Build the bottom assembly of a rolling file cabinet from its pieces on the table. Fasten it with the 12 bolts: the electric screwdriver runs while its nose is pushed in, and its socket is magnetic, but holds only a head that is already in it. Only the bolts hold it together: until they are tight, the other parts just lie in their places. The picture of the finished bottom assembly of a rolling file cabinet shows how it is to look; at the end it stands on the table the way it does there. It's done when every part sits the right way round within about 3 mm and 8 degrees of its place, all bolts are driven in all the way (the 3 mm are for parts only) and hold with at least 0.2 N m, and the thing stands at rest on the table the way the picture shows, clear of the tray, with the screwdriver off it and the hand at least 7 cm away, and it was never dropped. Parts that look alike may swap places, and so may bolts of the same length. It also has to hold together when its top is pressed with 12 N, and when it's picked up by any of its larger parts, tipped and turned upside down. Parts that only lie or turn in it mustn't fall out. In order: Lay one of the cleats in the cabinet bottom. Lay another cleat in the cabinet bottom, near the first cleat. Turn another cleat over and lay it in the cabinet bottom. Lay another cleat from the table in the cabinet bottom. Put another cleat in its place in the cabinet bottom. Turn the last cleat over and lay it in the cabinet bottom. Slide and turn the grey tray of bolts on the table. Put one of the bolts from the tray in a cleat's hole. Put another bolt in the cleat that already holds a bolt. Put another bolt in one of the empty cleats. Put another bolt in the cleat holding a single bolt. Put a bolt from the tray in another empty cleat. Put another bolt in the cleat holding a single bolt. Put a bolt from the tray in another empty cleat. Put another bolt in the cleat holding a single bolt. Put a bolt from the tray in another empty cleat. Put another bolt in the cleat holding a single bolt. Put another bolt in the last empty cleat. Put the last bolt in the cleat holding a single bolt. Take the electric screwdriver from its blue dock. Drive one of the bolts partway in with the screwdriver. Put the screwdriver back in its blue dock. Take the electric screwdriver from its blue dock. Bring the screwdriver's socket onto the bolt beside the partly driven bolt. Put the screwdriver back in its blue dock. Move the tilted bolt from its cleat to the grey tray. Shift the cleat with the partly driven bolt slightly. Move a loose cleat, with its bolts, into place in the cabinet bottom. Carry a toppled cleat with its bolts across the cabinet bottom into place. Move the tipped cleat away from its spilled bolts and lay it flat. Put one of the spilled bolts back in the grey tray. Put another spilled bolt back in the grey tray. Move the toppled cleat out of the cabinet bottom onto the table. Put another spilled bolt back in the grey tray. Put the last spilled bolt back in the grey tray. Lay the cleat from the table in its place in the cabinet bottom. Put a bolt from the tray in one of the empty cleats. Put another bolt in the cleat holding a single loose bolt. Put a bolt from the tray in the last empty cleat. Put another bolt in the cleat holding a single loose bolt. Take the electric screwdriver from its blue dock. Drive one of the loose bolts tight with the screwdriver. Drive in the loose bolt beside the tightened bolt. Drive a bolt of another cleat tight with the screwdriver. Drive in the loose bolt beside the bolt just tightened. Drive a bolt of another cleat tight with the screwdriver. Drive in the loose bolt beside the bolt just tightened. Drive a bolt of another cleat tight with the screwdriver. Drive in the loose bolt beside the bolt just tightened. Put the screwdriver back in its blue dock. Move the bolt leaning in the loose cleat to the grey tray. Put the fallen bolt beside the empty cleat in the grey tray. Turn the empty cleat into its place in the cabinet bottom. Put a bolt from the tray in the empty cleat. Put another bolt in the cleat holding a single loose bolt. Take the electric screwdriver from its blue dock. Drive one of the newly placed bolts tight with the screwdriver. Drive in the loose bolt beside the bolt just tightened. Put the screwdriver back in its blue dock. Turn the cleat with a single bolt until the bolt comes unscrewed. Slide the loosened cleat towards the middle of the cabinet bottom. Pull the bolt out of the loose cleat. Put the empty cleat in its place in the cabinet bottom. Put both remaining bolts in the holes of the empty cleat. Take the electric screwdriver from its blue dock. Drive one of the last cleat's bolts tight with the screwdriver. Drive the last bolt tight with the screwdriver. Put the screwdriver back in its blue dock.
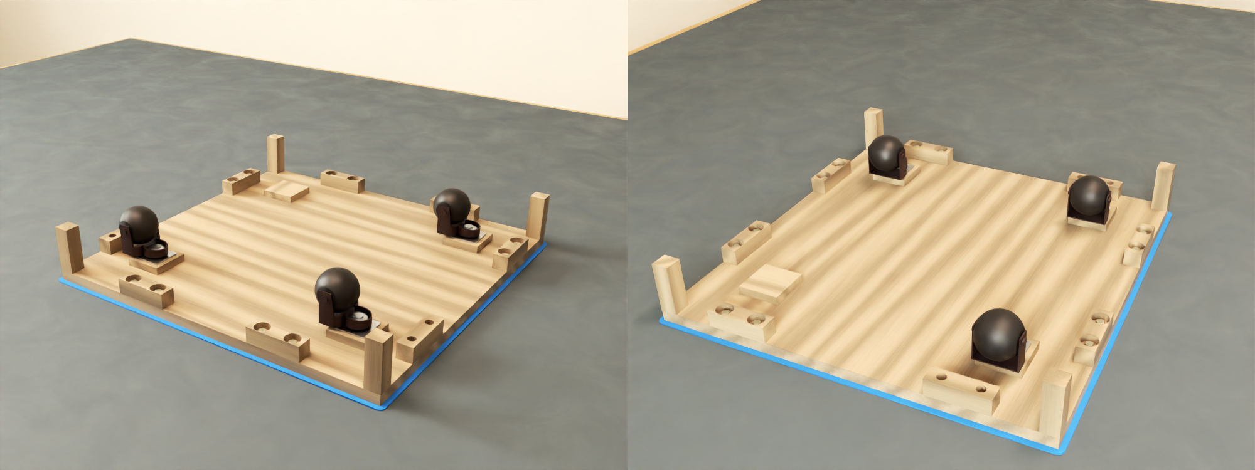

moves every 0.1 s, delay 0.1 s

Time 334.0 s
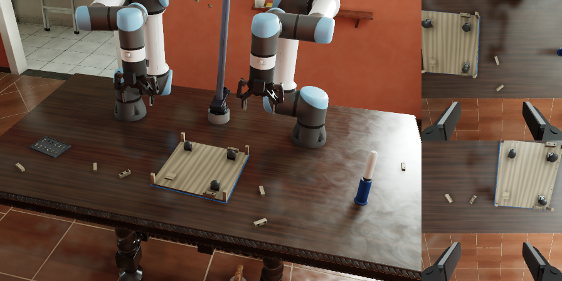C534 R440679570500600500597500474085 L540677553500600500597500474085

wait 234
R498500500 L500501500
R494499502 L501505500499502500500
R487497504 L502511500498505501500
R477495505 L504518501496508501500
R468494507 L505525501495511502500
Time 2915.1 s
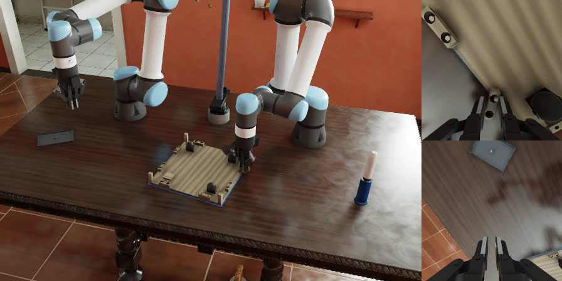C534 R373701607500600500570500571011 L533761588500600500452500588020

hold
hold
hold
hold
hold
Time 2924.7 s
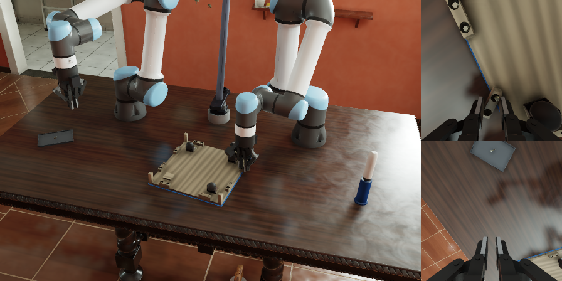C534 R373701607500600500570500571011 L534760589501600500432501574023

hold
hold
hold
hold
hold
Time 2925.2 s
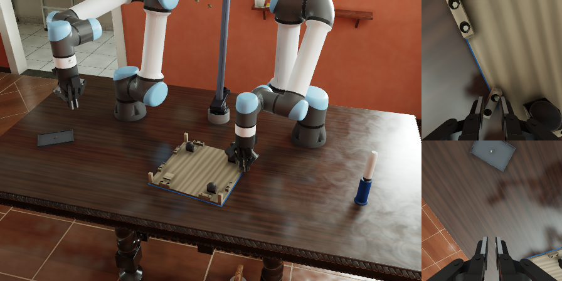C534 R373701607500600500570500571011 L534760589501600500432500573023

hold
hold
hold
hold
hold
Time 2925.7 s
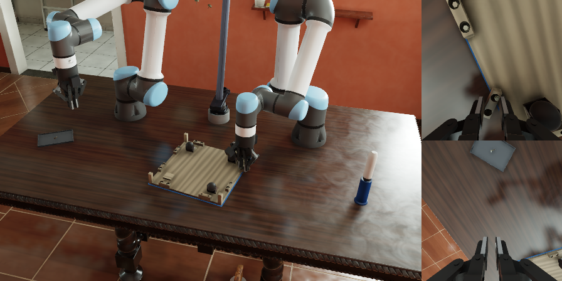C534 R373701607500600500570500571011 L534760589500600500432500573022

hold
hold
hold
hold
hold
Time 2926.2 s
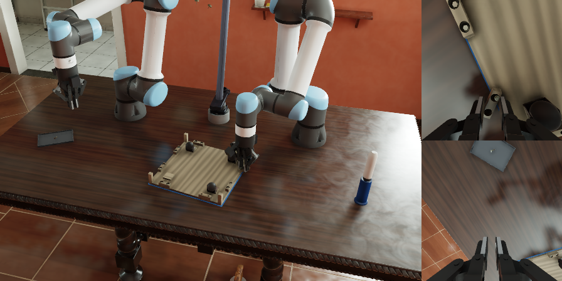C534 R373701607500600500570500571011 L534760589501600500432500573022

hold
hold
hold
hold
hold
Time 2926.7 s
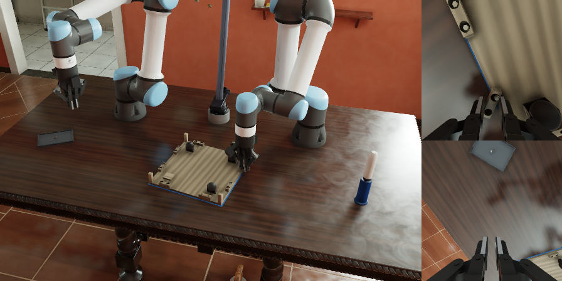C534 R373701607500600500570500571011 L534760589501600500432500573022

hold
hold
hold
hold
hold
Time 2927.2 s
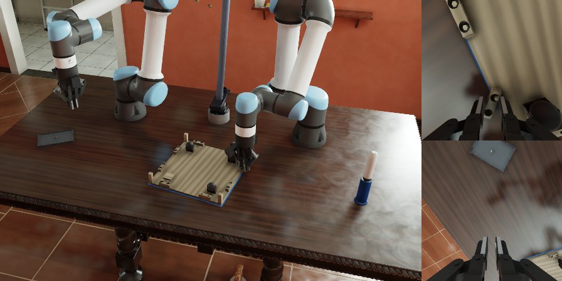C534 R373701607500600500570500571011 L534760589501600500432500573021

hold
hold
hold
hold
hold
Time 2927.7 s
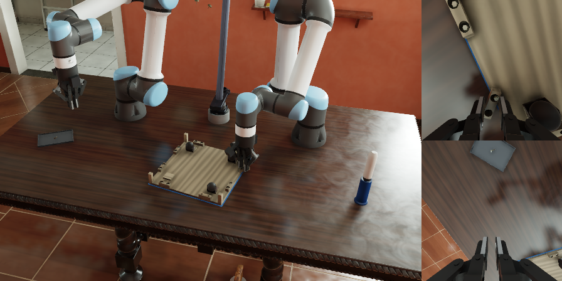C534 R373701607500600500570500571011 L534760589500600500432500573021

hold
hold
hold
L500501500500500500503
L500501500500499500497
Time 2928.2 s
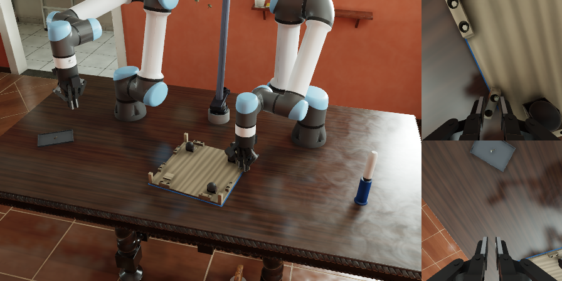C534 R373701607500600500570500571011 L534760589500600500432500573021

hold
L500501499500500500500
hold
hold
L501499499
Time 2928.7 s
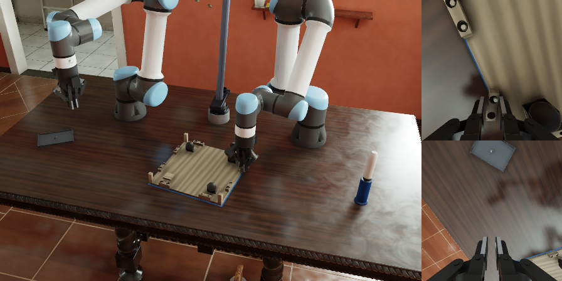C534 R373701607500600500570500571011 L533761589500600501432500573018

hold
L501499499500500500504
hold
L500500500500500500496
hold
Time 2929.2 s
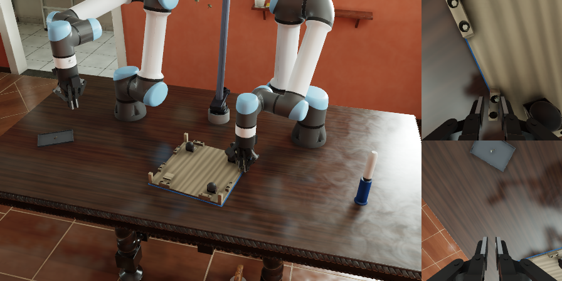C534 R373701607500600500570500571011 L534761589500600501432500573023

hold
L500500500500500500507
hold
hold
L500500500500500500514
hold
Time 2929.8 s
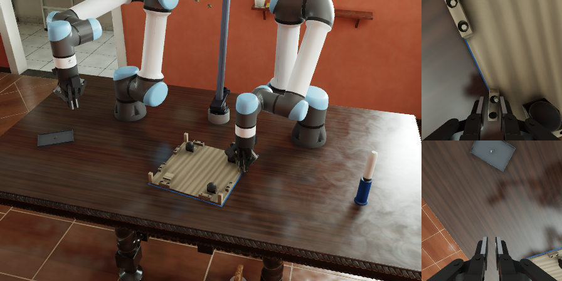C534 R373701607500600500570500571011 L534760589500600501432500573033

L500500501500500500486
hold
hold
hold
hold
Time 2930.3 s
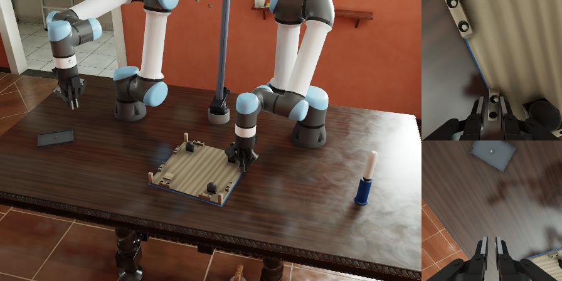C534 R373701607500600500570500571011 L533760589500600501432500573020

hold
hold
hold
hold
hold
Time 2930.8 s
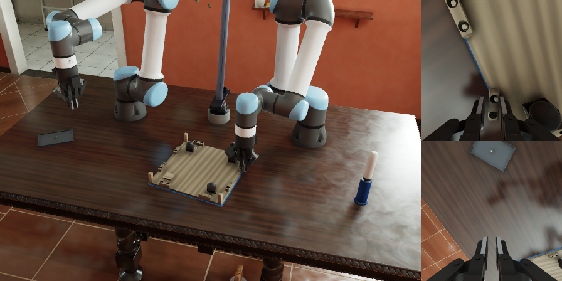C534 R373701607500600500570500571011 L534760589500600501432500573020

hold
hold
hold
hold
hold
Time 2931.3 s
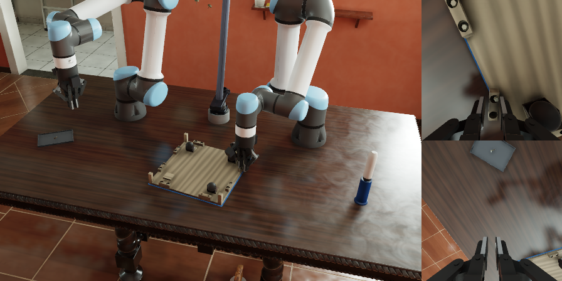C534 R373701607500600500570500571011 L534760589500600501432500573020

hold
hold
hold
hold
hold
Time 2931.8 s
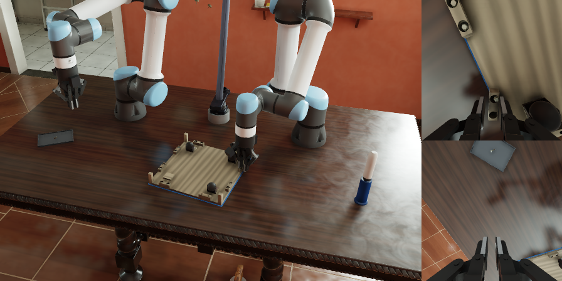C534 R373701607500600500570500571011 L534760589500600501432500573020

hold
hold
hold
hold
hold
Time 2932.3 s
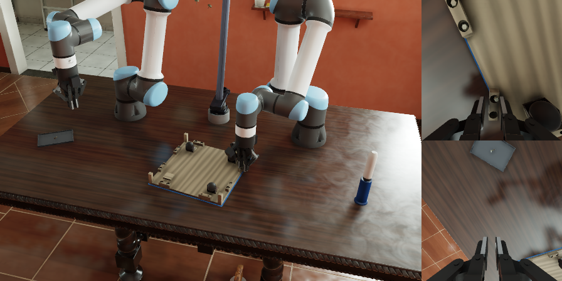C534 R373701607500600500570500571011 L534760589500600501432500573020

hold
hold
hold
hold
hold
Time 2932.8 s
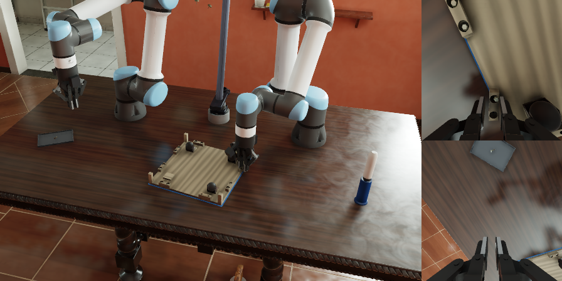C534 R373701607500600500570500571011 L534760589500600501432500573020

hold
hold
hold
hold
hold
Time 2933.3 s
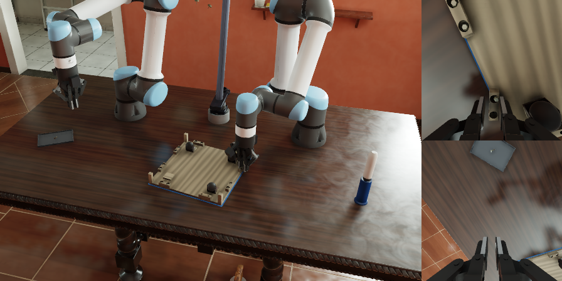C534 R373701607500600500570500571011 L534760589500600501432500573020

hold
hold
hold
hold
hold
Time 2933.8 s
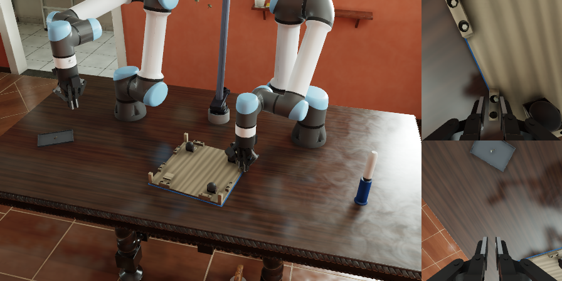C534 R373701607500600500570500571011 L534760589500600501432500573020

hold
hold
hold
hold
hold
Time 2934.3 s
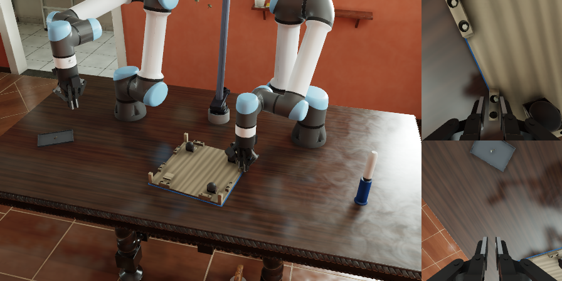C534 R373701607500600500570500571011 L534760589500600501432500573020

hold
hold
L500500500500500500505
L500500500500504500500
L500500500500510500500
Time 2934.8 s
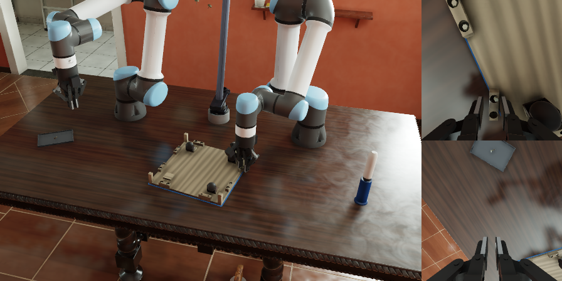C534 R373701607500600500570500571011 L534760589500600500434500575025

L500500500500513500500
L500500500500514500500
L501500500500514500500
L501500500500513500500
L500498500500509500500
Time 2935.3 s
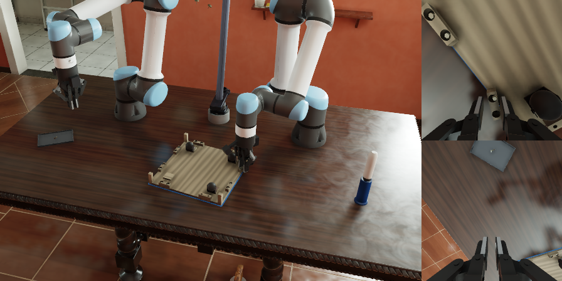C534 R373701607500600500570500571011 L534760589500600501455500589025

L500495499
L500492499
L500489499
L501489499
L501493500
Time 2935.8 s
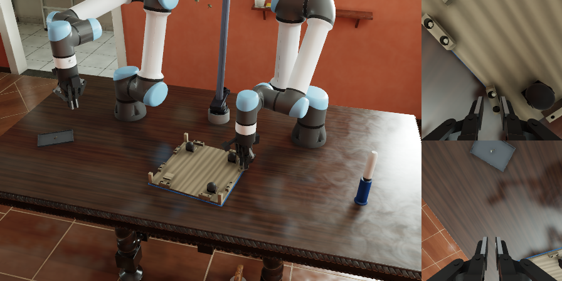C534 R373701607500600500570500571011 L534757589500600500457500591025

L500496500
hold
hold
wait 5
L500500500500503500500
L500500500500511500500
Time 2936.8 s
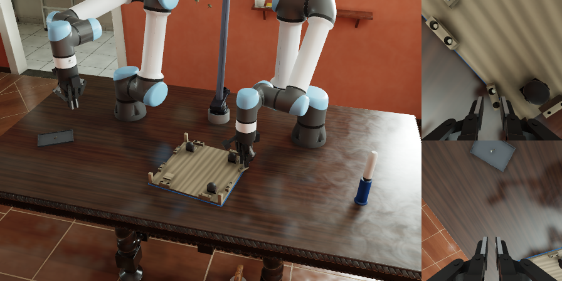C534 R373701607500600500570500571011 L534756589500600501458500591025

L500500500500522500500
L500500500500532500500
L500500500500539500500
L500500500500541500500
L500500500500542500500
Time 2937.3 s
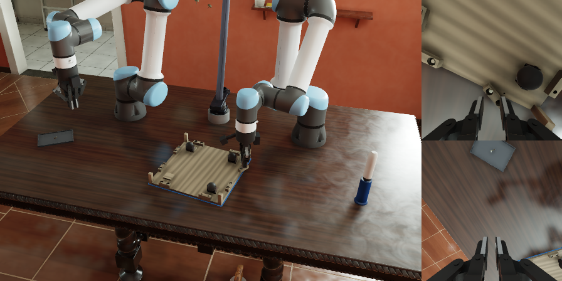C534 R373701607500600500570500571011 L534756589500600501510499599025

L500500500500541500500
L500500500500541500500
L500500500500541500500
L500500500500542500500
L500500500500542500500
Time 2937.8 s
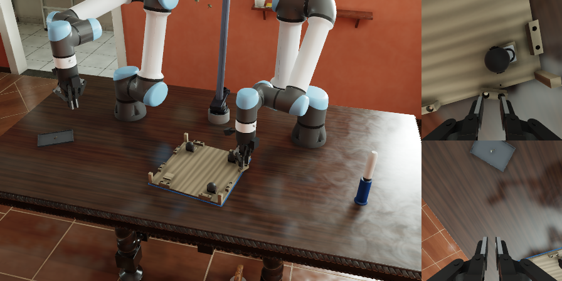C534 R373701607500600500570500571011 L534756589501600501577499564025

L500500500500542500500
L500501500500542500500
L500501499500541500500
L500500500500542500500
L500499500500541500500
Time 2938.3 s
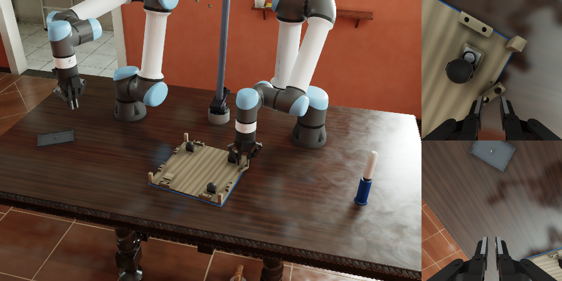C534 R373701607500600500570500571011 L534756589501600501599499490025

L500499500500541500500
L500500500500541500500
L500500500500541500500
L500500500500539500500
L500500500500530500500
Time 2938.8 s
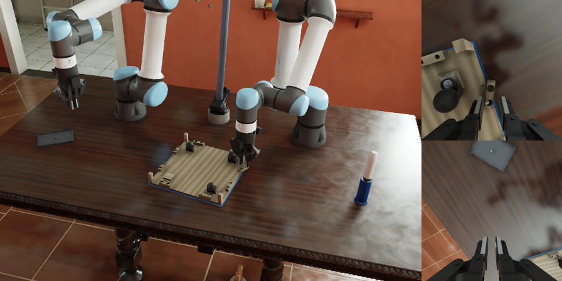C534 R373701607500600500570500571011 L534756589501600500564500423025

L500500500500520500500
L500500500500509500500
hold
L500500500500500500500
hold
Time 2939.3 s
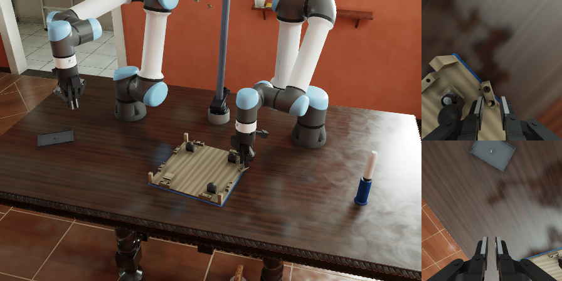C534 R373701607500600500570500571011 L534756589501600501543500410025

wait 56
L501502500
L501503500
L500505500
L499506500
L500507501
L500507500
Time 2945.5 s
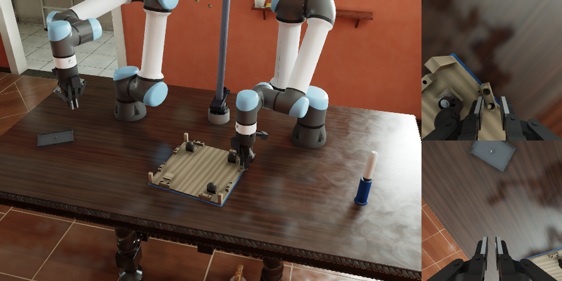C534 R373701607500600500570500571011 L534758589501600501543500410025

L500506500
L500506500
L500506500
L500506500
hold
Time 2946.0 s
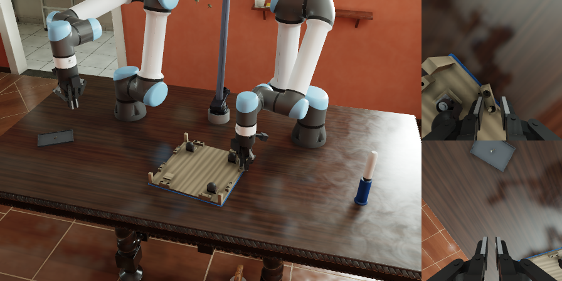C534 R373701607500600500570500571011 L534759589501600501542501409026

hold
hold
hold
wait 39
L500502500
L500499500
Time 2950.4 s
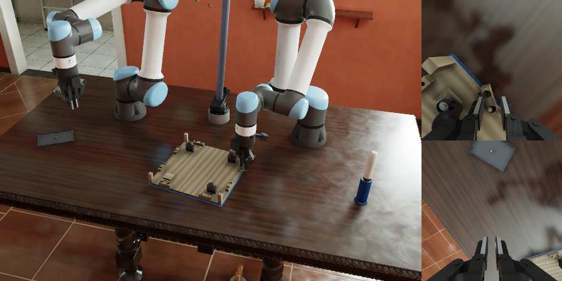C534 R373701607500600500570500571011 L534759589501600501543501410025

L500495500
L500492500
L500493500
L500495500
hold
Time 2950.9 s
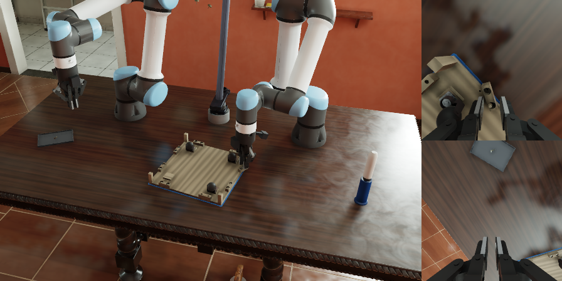C534 R373701607500600500570500571011 L534756589501600501543500410025

hold
hold
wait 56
L500500500500498500504
L500501500500494500500
L500502500500489500500
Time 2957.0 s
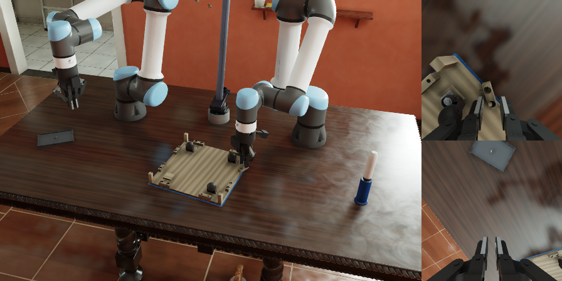C534 R373701607500600500570500571011 L534756589501600500545500411029

L499502500500485500497
L499502501499482500500
L499503502499482500500
L499505501500485500500
L500506500500491500500
